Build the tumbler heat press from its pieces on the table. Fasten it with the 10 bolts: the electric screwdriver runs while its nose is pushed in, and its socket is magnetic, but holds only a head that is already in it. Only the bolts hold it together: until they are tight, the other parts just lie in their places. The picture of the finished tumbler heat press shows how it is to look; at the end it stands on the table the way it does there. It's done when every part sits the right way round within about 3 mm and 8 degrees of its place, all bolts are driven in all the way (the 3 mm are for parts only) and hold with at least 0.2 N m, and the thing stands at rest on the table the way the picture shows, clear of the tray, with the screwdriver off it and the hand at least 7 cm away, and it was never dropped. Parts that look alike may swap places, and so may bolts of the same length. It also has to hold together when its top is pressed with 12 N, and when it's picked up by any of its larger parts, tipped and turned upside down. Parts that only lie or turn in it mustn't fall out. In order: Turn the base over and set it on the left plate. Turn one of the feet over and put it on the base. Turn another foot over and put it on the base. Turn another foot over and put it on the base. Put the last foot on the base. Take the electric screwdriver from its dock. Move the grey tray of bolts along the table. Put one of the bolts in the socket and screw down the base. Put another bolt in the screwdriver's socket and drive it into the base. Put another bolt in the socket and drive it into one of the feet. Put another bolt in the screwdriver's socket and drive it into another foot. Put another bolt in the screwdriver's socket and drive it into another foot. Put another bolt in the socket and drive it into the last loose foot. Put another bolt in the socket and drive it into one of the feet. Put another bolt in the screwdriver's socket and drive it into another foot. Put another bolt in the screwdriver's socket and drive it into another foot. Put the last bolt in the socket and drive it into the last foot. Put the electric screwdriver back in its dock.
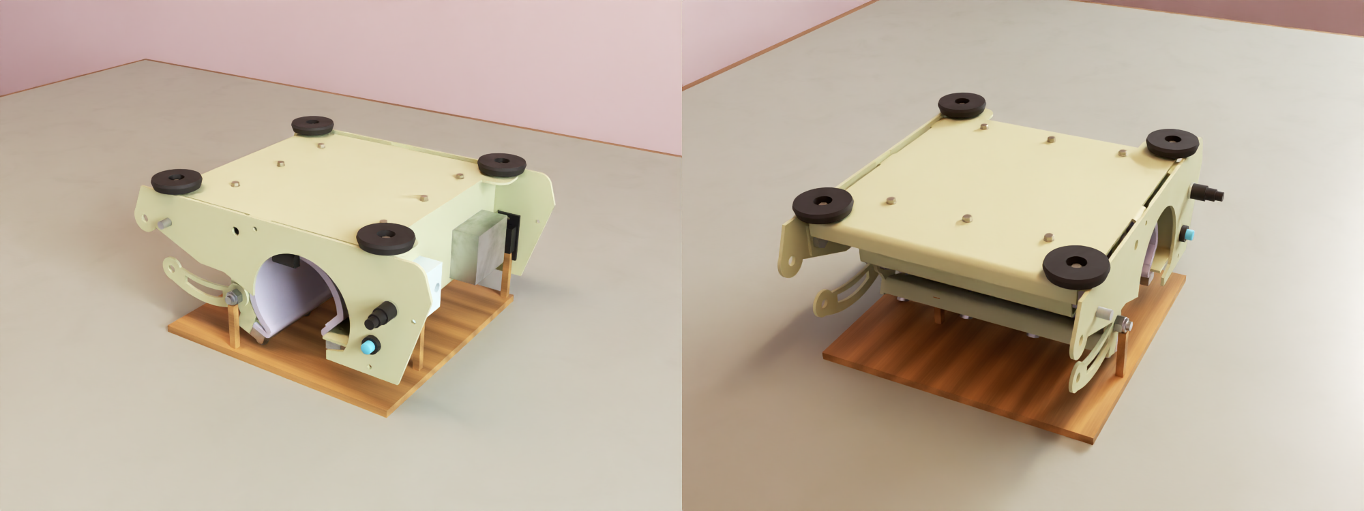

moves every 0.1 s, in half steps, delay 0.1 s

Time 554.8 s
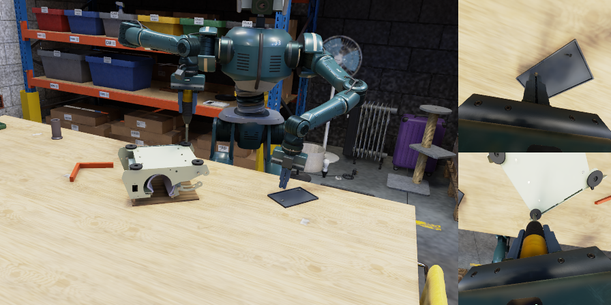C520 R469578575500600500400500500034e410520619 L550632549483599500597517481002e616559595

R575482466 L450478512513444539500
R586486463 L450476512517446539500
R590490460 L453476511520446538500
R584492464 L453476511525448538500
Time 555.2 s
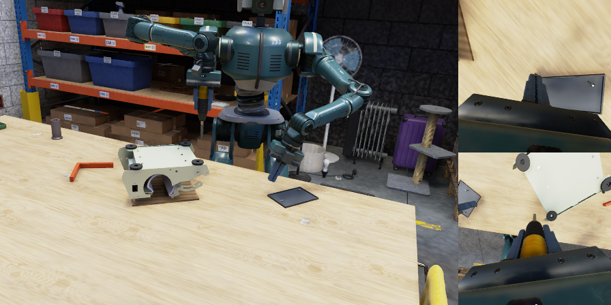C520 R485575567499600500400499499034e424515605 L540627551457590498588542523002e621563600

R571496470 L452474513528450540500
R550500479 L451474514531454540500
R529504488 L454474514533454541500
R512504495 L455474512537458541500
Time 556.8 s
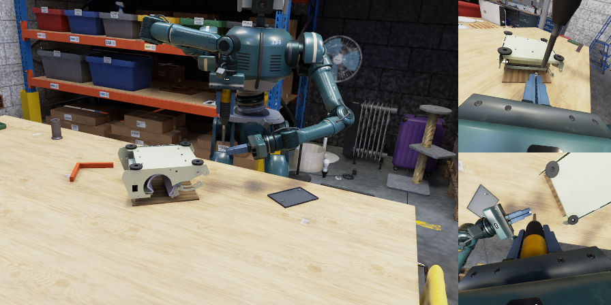C520 R500575561500600500400500499034e434515597 L502608559403523491491499600002e611587613

hold
L498500499
L500500500
hold
hold
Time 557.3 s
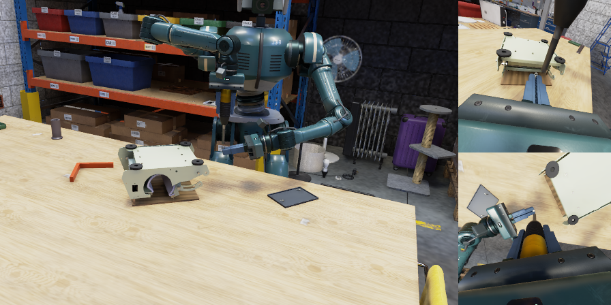C520 R500575561500600500400500499034e434515597 L500608558403523491490500600002e609587612

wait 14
R500500496
R500504488
R500510487e509498496
R500512487
R500512491
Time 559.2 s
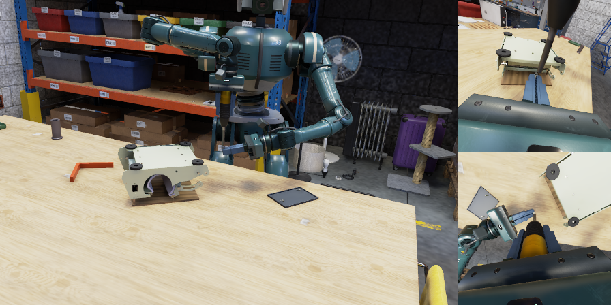C520 R500577559500600500400500499034e436515597 L500608558403523491490500600002e610588612

R500512496 L500498500
R500514500 L497496501499502506500
R500516500 L497494501500502513500
R499516502 L495492502499500522500
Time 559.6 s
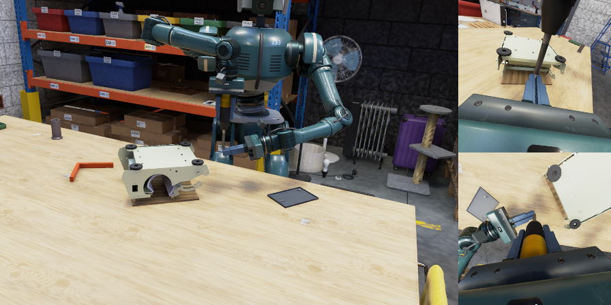C520 R500579558500600500400500499034e436516596 L500609558403521491491500600002e608589613

R499514502 L495490502496500528500
R499512502 L495490502497500526500
L496490500497500521500
R500506500
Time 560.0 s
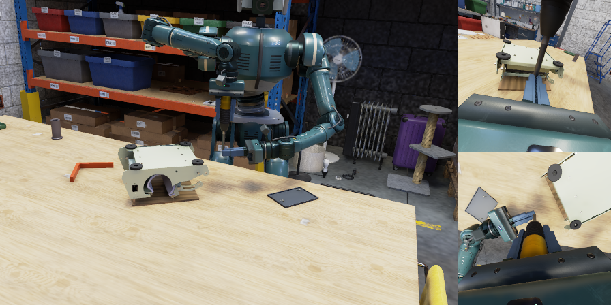C520 R500580558500600500400500499034e436516596 L499609558401506491491499600002e602596619

R499502502 L497492501499500506500
R499496502
R499494502 L499494502
R500496500
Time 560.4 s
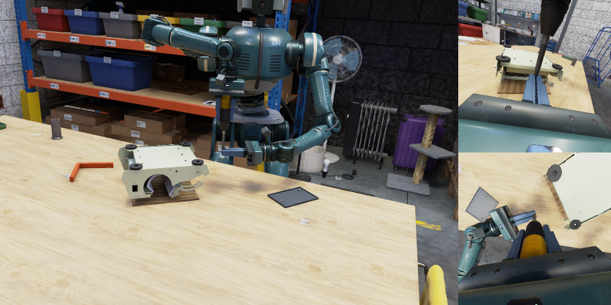C520 R500579558500600500400500499034e436516596 L499608558400502491491500600002e602596620

hold
hold
hold
hold
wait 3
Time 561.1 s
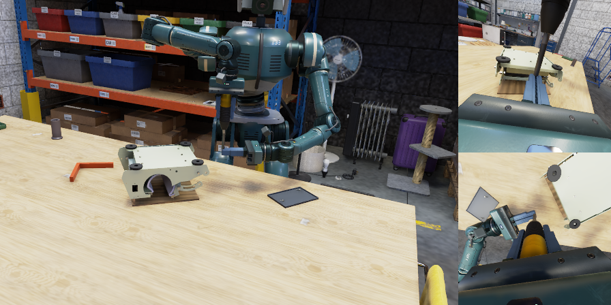C520 R500578558500600500400500499034e436516596 L499608558400502491491499600002e602596620

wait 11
L500498500499500502515
L500498500499500502508
hold
hold
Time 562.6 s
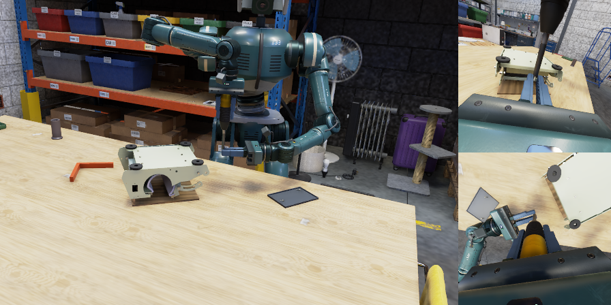C520 R500579558500600500400500499034e436516596 L499608558400501491491500600009e601597620

L500498500500500500500
hold
hold
R499498502
R499496502
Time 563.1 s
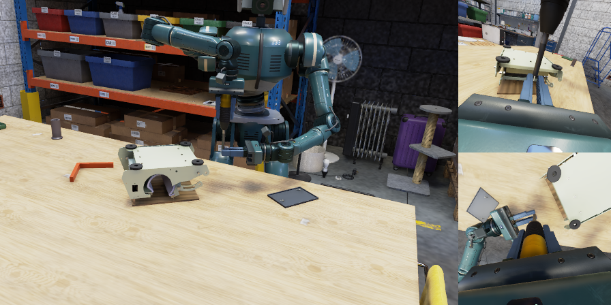C520 R500579558500600500400500499034e436516596 L499608558400502491491500600009e602596620

R499488502
R500480500
R497470496 L504502502501500498500
R492468489 L511502501501500494503
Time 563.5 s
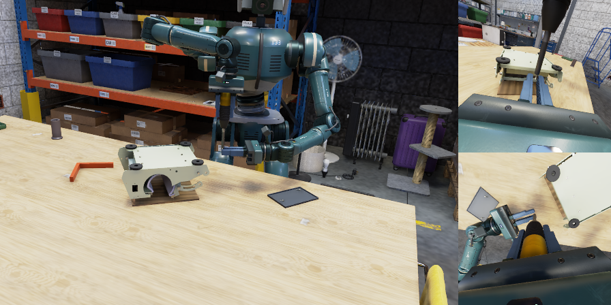C520 R500576559500600500400500499034e435514597 L499608558400501491491500600009e602596620

R478474474 L526504503505498482500
R465486456 L538506502511498472500
R452500437 L547510498523496467500e575438459
R444510426 L550514491537492465500
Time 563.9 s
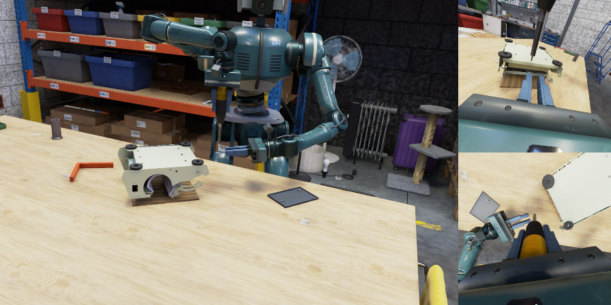C520 R495572553500600500400500499034e435514597 L503608559401513490490497599012e610592617

R445514429 L546520486549486468500
R451516439 L539522483558480472500
R464516458 L535524482562476474500
R476514473 L533524481559472475500
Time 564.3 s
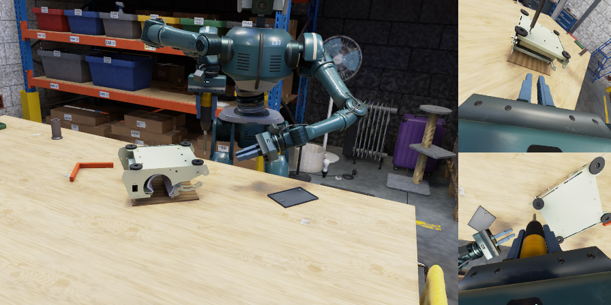C520 R484575539500600501400500499034e436518596 L513612556408539490477468592012e621577608

R489508487 L530524482557468474500
R497504496 L530526482557464474500
L531526480555462475500
L531526480553460474500
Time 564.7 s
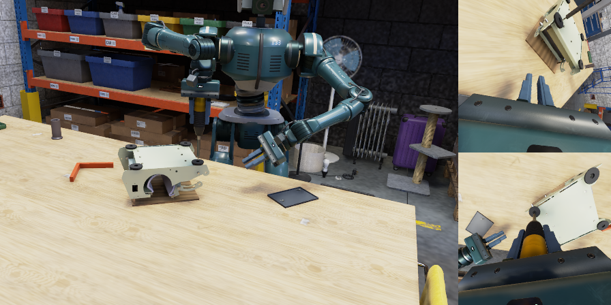C520 R481578535500600500400500499034e436519595 L520618552419559492450441563012e621564600

L531524480549456472500
L531522480547454473500
L533522481544450474500
L533522481542448473500
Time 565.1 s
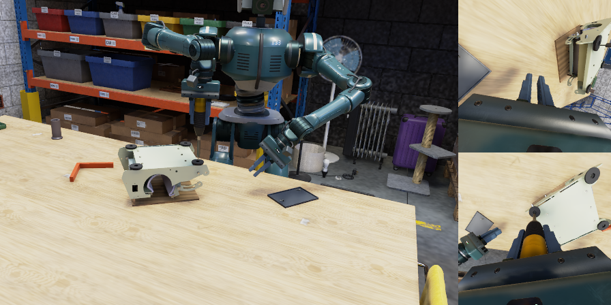C520 R481578535500600500400500499034e436519595 L527624548437577494423438514012e616552593

L533520481538446473500
L533520481536446472500
L532520483531444472500
L532520483529442472500
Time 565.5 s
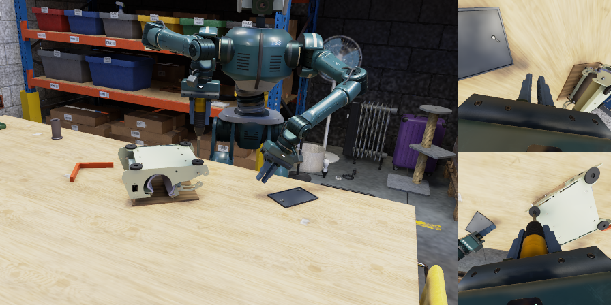C520 R481578535500600500400500499034e436519595 L534628544454589495415454472012e611547590

L533522481525440470500
L533522481522438471500
L535518482518438471500
L536516483514438471500
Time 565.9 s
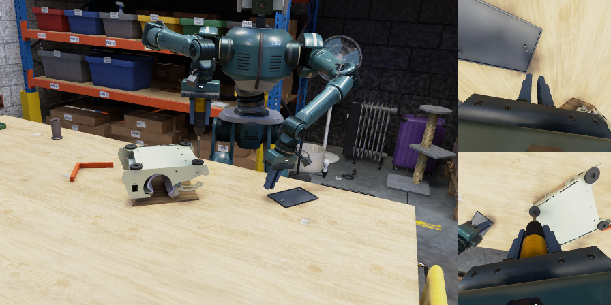C520 R481578535500600500400500499034e436519595 L540632540475597498430480431012e602543587

L531516485511444472500
L526514487506450476500
L518510492505464482500
L514506496501478489500
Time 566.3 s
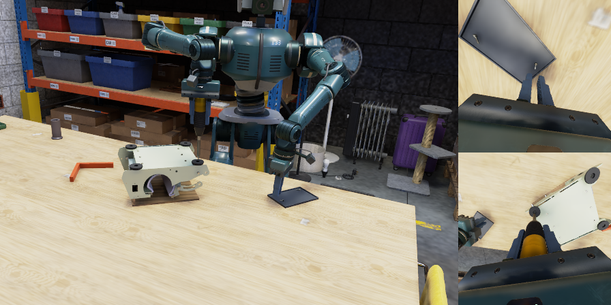C520 R481578535500600500400500499034e436519595 L547636537497600500465499406012e591543586

L507502499500490496500
hold
hold
hold
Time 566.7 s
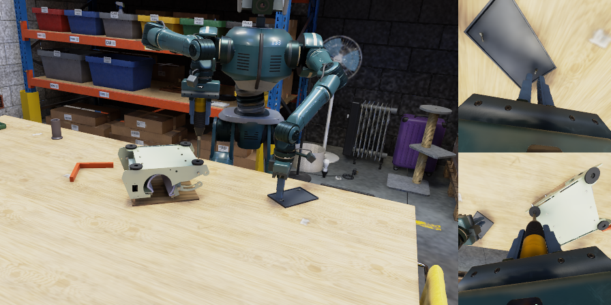C520 R481578535500600500400500499034e436519595 L549636536500600500472500404012e590543586

hold
hold
hold
hold
hold
L500500500
hold
hold
hold
hold
hold
hold
hold
hold
hold
L500500500
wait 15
R499502497 L505504498500498500500
R497506496 L513506498500494500500
R497510496 L520510497500490500500
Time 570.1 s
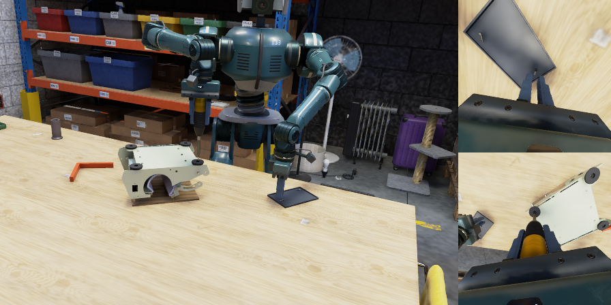C520 R481578535500600500400500499034e436520595 L549637536500600500473500404012e591544586

R497510496 L523512496500490500500
R499506497 L517514498e508518502
R501502498 L508512498500496500500
R501502498 L503510499
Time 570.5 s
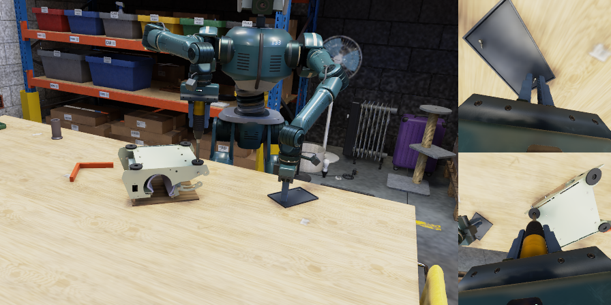C520 R480580534500600500400500499034e437520595 L553639536500600501478501402012e593547587

R499502497 L500508500
hold
hold
hold
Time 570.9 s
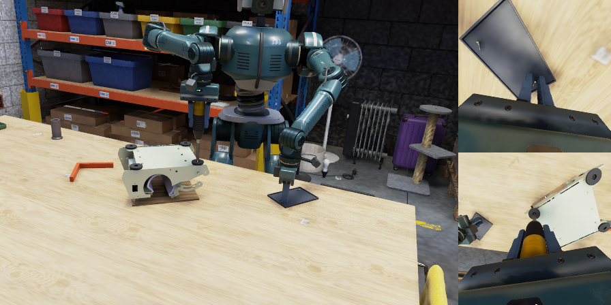C520 R480580534500600501400500499034e437520595 L553640536500600500479500402012e592547587

L500500500500500500488
hold
R501504498
hold
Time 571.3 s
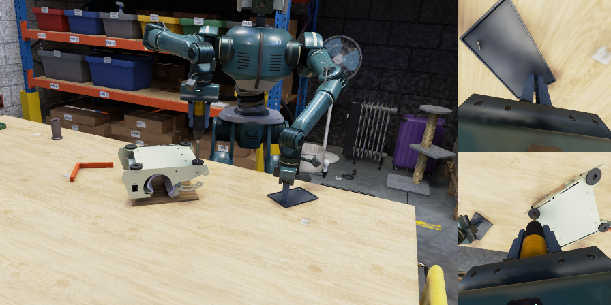C520 R480580534500600501400500499034e437520595 L553640536500600500479500402006e592547587

hold
R500506500
R500508500
R500510500
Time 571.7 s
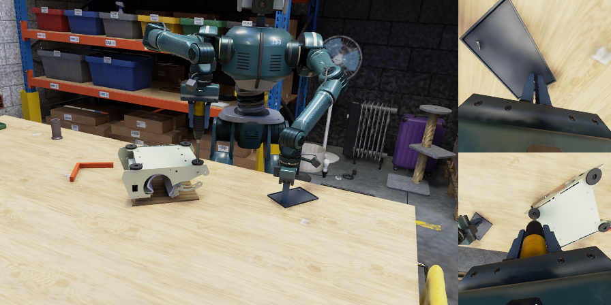C520 R481580534500600501400500499034e437520595 L553640536500600500479500402006e592547587

hold
R501510498
L502498501
R500508496 L505498503
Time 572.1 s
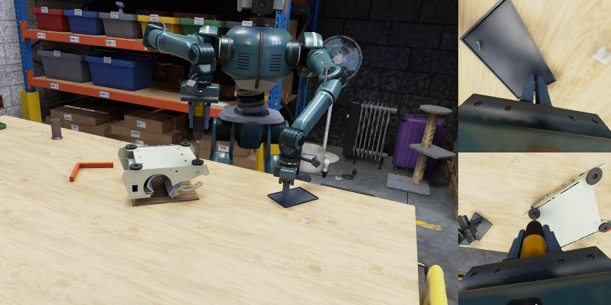C520 R481581534500600501400500499034e437521595 L553640536500600500479500402006e592547587

R500512496 L509498505
R501520498 L512500507
R500518500 L511502506
R499516502 L505502503
